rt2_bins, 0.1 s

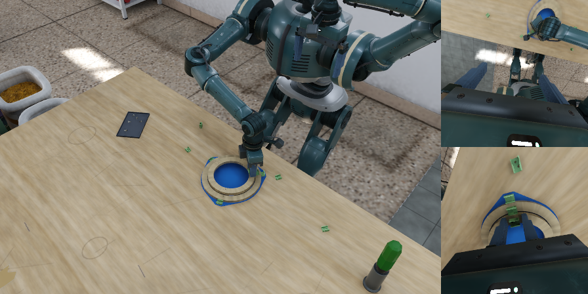R 397 96 797, 0 0 -100, 61 79 0, 30. L 285 207 1216, 0 0 -100, 0 -100 0, 110. Base. Camera 1043 619 1759, -48 -51 -72, -70 71 -3

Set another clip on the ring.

0 128 127 131 128 128 128 184 128 128 128 128 128 128 0 128 128 128
